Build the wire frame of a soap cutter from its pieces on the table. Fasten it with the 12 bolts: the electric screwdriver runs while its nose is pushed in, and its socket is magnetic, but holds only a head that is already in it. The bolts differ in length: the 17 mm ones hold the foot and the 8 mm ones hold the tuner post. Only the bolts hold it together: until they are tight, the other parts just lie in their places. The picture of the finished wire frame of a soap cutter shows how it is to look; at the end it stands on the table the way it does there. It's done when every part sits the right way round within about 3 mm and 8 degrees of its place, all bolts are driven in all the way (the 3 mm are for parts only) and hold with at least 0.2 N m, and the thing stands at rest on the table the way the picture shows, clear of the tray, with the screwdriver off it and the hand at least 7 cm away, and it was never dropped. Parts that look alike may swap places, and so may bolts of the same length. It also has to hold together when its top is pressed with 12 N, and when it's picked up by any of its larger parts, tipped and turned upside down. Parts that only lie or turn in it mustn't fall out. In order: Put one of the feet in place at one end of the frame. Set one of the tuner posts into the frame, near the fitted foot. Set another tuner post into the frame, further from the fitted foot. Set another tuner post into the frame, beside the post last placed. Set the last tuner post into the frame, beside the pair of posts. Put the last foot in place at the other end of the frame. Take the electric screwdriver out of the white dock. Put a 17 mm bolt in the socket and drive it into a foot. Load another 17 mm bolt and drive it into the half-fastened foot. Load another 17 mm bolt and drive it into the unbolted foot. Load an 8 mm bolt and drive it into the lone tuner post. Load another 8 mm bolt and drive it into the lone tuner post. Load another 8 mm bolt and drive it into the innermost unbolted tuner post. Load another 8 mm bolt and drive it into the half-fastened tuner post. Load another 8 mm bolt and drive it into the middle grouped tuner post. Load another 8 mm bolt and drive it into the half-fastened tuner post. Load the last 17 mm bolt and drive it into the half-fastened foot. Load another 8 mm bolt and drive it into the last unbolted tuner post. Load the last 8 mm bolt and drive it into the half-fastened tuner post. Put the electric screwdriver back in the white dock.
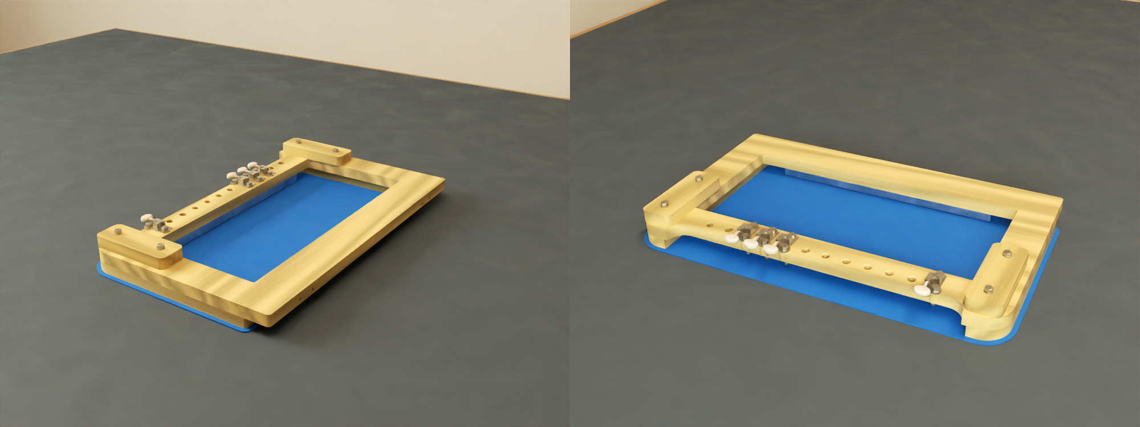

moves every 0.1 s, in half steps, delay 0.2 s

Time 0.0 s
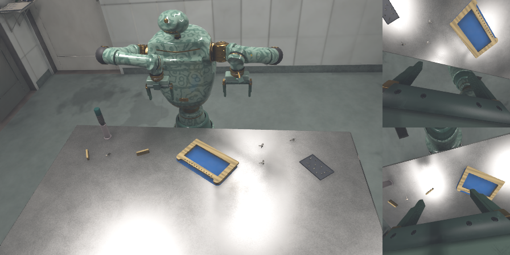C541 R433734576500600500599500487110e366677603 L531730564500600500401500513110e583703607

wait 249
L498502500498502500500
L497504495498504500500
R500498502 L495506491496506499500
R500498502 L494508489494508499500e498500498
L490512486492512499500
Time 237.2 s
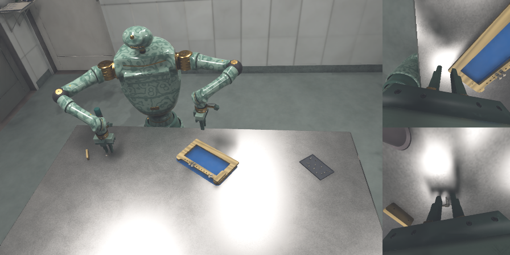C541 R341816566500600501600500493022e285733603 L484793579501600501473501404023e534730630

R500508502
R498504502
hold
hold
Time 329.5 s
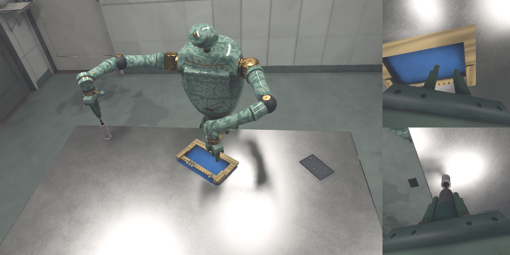C541 R330763601500600500487500401035e364722664 L498801525500600500542500409035e566734548

R502454500
R502472500
hold
hold
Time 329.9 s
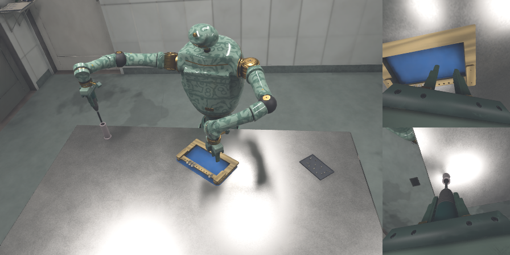C541 R330751602500600500487500401036e365716662 L498801525500600500542500409035e566734548

hold
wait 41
B500503501
B498512505
B496524511
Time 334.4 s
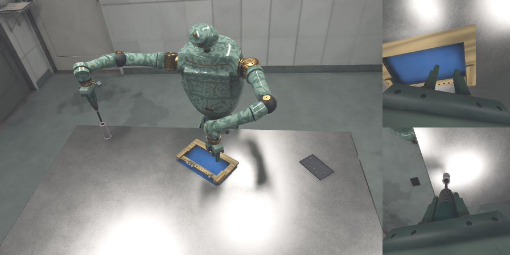C541 R330750602500600500487500401036e365715661 L499801525500600500542500409035e566735548

B494536517
B493546521
B492552524
B491554525
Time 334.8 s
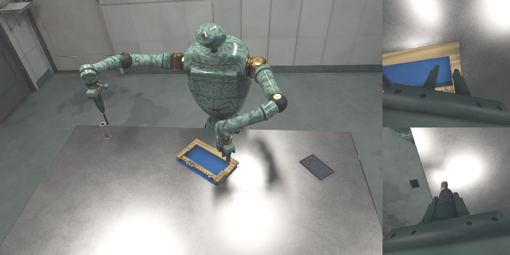C541 R344750593500600500491500400036e375715655 L516801523500600500545500411035e580734548

B491552524
B493546521
B495536516
B496524511
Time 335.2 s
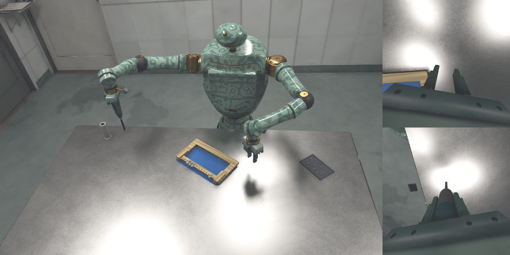C541 R373750577500600500498500400036e399715642 L550801520500600500552500414035e611734550

B498512505
B500511505
B500521510
B499534516
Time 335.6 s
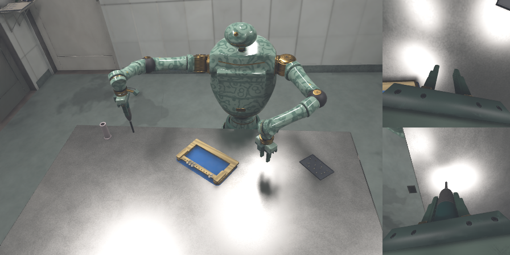C541 R384750572500600500501500400036e411715636 L562801520500600500554500416035e626735551

R513488498500500502500 B499546521
B499553525
B499556526
B499554525
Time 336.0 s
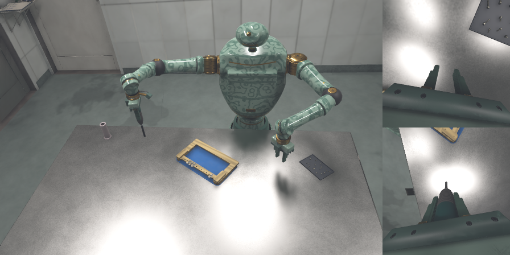C541 R406750560500600500506500400036e426715627 L586801517500600500558500419035e644734552

B499548522
B499538518
B500525511
R495500503
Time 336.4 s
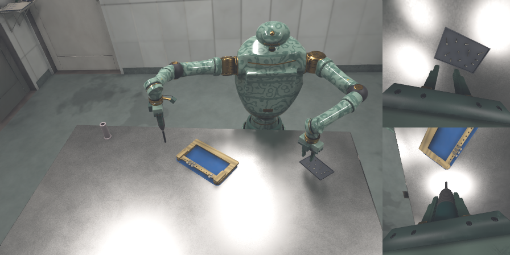C541 R435750546500600500513500401036e451715614 L618801516500600500564501423035e675735556

hold
hold
hold
hold
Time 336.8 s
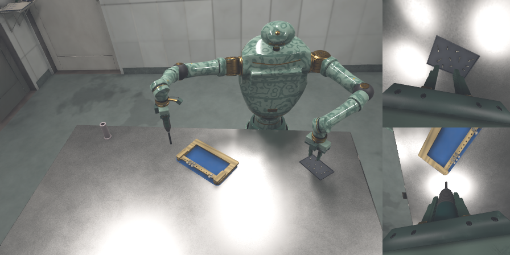C541 R440751544500600500515500401036e458715611 L623801516500600500565500424035e683735557

hold
hold
hold
hold
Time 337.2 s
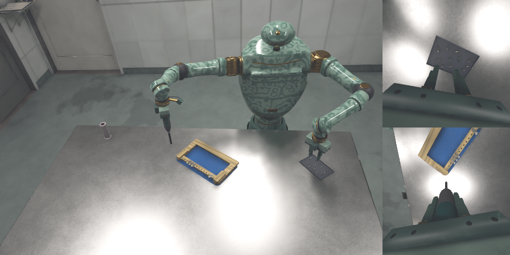C541 R440750544500600500515500401036e459715611 L624801516500600500565500424035e683735557

hold
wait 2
L502498502500500500475
L508500503500504500500
L516500503500508500500
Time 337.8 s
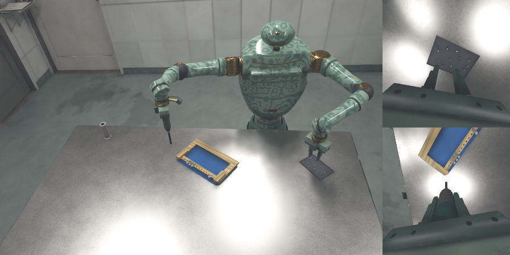C541 R440750544500600500515500401036e458715611 L624801516500600500565500424034e683735557

L526500504500512500500
L533498508500516500500
L537498508498518500500
L535498508498516500500
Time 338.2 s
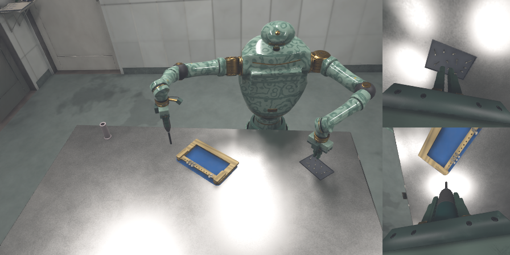C541 R440750544500600500515500401036e458715611 L627802517500600501559500419009e685734558

L526498504500512500500
L514498502
hold
hold
